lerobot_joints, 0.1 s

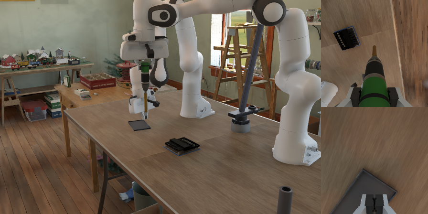R joints -50 13 54 161 17 12 52, 422 -304 70, -2 24 -97, 91 41 8, 3. L joints 23 13 16 91 -4 75 -65, 565 -19 403, 1 0 -100, 97 -26 1, 35. Camera 1202 1146 635, -50 -82 -30, -85 52 -2
{"right_j1.pos": -50.2, "right_j2.pos": 12.7, "right_j3.pos": 54.1, "right_j4.pos": 161.0, "right_j5.pos": 16.9, "right_j6.pos": 12.1, "right_j7.pos": 52.4, "right_grip.pos": 3, "left_j1.pos": 22.6, "left_j2.pos": 13.2, "left_j3.pos": 16.2, "left_j4.pos": 91.5, "left_j5.pos": -4.0, "left_j6.pos": 75.5, "left_j7.pos": -65.5, "left_grip.pos": 44}

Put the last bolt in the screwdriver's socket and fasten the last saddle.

{"right_j1.pos": -69.0, "right_j2.pos": 11.3, "right_j3.pos": 76.5, "right_j4.pos": 158.1, "right_j5.pos": 29.0, "right_j6.pos": 19.0, "right_j7.pos": 28.7, "right_grip.pos": 0, "left_j1.pos": 22.6, "left_j2.pos": 13.1, "left_j3.pos": 16.2, "left_j4.pos": 91.4, "left_j5.pos": -4.0, "left_j6.pos": 75.5, "left_j7.pos": -65.5, "left_grip.pos": 0}
